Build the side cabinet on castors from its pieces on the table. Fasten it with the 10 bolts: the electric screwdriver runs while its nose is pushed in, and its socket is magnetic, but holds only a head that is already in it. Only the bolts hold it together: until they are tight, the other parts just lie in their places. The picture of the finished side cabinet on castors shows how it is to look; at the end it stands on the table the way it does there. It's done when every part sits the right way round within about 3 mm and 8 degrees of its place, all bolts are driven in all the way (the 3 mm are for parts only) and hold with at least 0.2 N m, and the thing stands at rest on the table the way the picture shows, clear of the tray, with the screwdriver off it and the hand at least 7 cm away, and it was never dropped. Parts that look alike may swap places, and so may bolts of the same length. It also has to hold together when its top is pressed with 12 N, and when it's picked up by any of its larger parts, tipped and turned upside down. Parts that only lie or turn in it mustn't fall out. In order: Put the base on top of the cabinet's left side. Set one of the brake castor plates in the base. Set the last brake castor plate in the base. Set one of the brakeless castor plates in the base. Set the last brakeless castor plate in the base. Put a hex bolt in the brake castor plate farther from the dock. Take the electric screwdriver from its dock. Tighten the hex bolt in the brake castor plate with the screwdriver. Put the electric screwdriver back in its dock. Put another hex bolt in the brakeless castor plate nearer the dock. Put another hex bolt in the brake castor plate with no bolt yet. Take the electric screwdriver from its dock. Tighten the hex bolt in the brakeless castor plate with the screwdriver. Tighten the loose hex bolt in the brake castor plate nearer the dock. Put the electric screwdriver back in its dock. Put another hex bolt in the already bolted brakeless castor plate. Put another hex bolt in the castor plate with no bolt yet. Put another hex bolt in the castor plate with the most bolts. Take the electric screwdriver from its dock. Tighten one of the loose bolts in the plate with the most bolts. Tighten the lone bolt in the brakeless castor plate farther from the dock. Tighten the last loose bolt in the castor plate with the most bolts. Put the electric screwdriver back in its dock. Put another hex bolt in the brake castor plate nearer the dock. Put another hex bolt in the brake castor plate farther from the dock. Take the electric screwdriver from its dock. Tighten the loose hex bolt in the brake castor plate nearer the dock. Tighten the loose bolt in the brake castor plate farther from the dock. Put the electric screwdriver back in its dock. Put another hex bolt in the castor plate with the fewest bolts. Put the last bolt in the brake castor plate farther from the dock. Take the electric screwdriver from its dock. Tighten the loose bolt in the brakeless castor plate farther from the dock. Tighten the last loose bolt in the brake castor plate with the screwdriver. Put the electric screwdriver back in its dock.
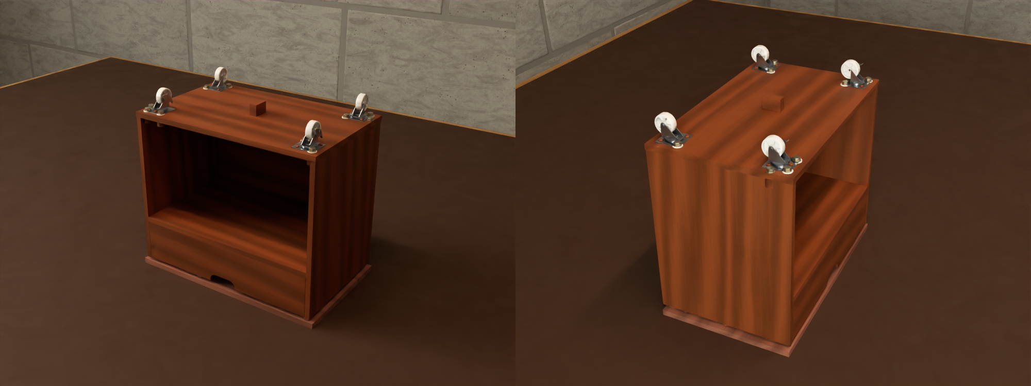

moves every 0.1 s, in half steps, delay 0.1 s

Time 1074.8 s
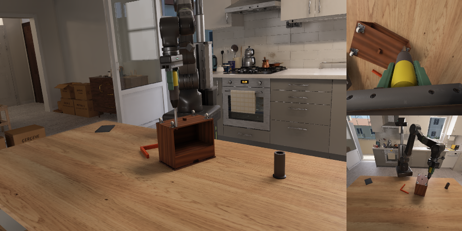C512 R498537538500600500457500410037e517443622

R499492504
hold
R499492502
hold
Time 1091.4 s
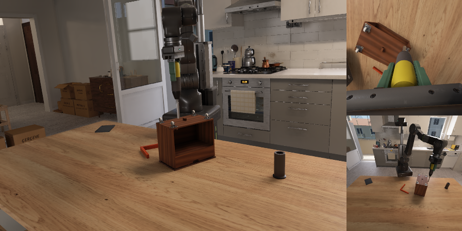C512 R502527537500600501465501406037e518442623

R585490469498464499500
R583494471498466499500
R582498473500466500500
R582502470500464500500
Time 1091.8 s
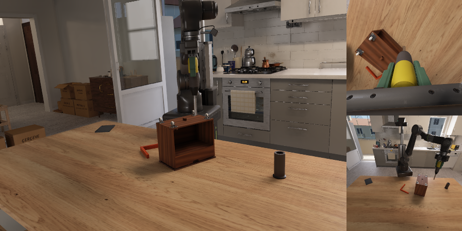C512 R520524530499600500490500400037e524444619

R582504470500464497500
R583506471500464497500
R582508473500466500500
R581510474500466500500
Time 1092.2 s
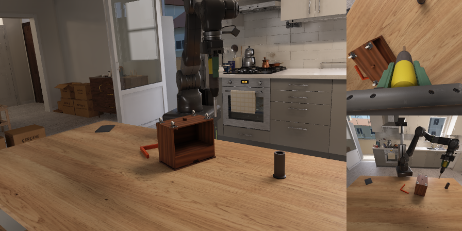C512 R538526523500600501518501402037e531448613

R579510473498464499500
R578510472498464499500
R579514473500466500500
R581520474501466498500
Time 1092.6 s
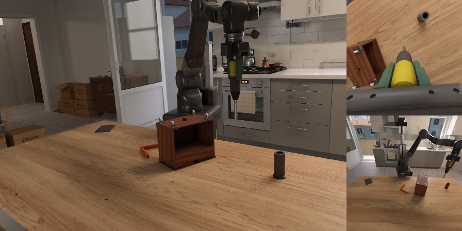C512 R556529516499600500544501410037e540454605

R579524473500464497500
R576528473498464499500
R575534475500466500500
R573542478500466500500
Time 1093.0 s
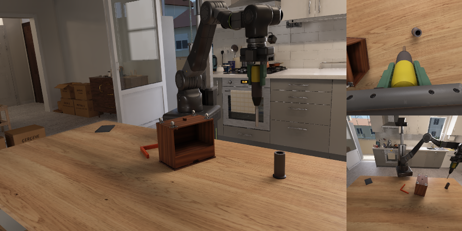C512 R574535510499600500566501425037e549463597

R564552479498466499500
R553560480498466499500
R534572489500470500500
R515584497500478500500
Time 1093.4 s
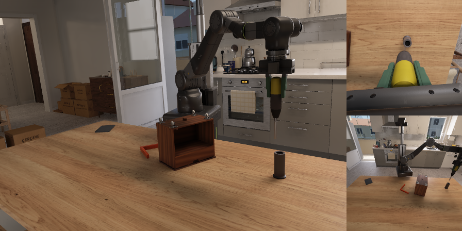C512 R588548504499600500583501445037e559474590

R502584501500488497500
R499578504
R499566504500500500500
R499554504
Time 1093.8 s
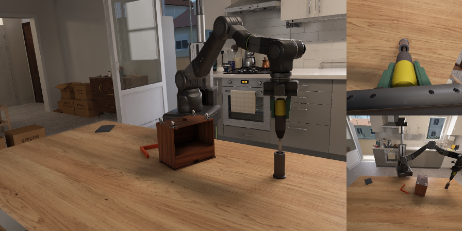C512 R590567504500600500589500454037e561480586

R498538503
R498524503
R499508502
hold
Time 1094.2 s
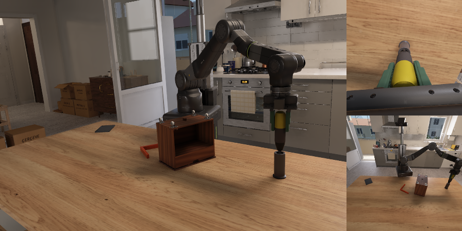C512 R590577504500600500589501454037e563483584

hold
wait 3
R498496503
R498498503
R499500502
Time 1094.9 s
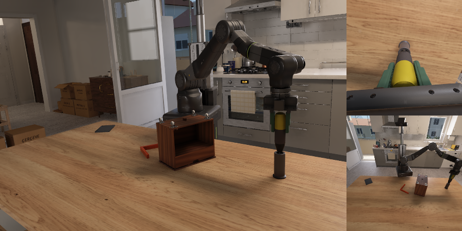C512 R590578504500600500589501454037e563484584

hold
R499498502
R498498503
hold
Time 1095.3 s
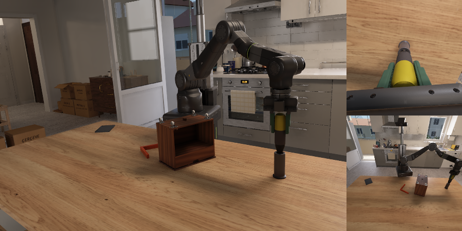C512 R590578503500600500589500454037e563484584

R499498504
R500500503
R500500503
R499500502
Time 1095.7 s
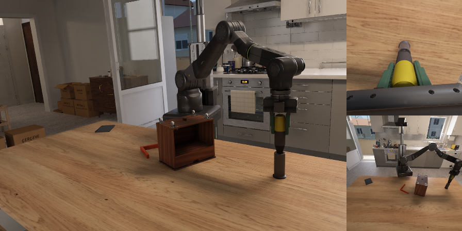C512 R590579503500600500589500454037e563484584

R499502502
R499502502
R499500504
R499498504
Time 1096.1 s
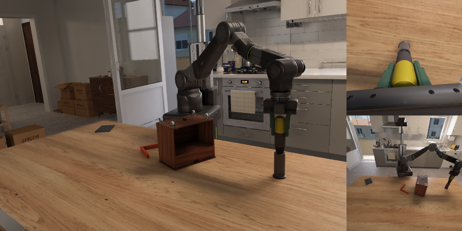C512 R590581503500600500589501454037e563485583

R499498504
hold
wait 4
R499500504500500500520
hold
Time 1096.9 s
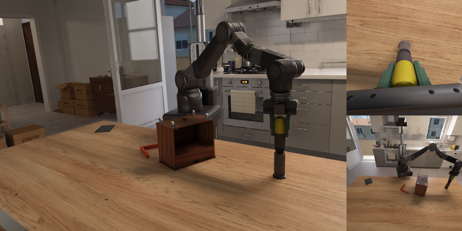C512 R590581503499600500589500454037e563485583

hold
hold
hold
R499492502
